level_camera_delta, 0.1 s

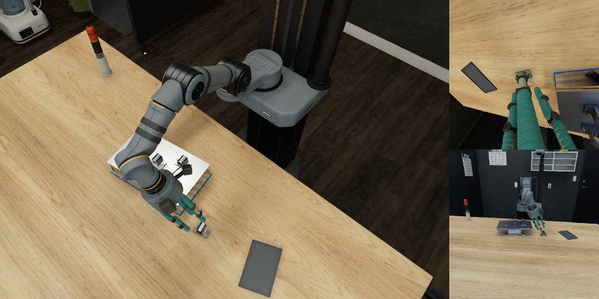R -98 1009 434, 43 90 -12, -89 44 11, 48. Base. Camera 1080, 0 83 56, 100 0 0

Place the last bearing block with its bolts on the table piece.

R505498498492470511500 B500500500
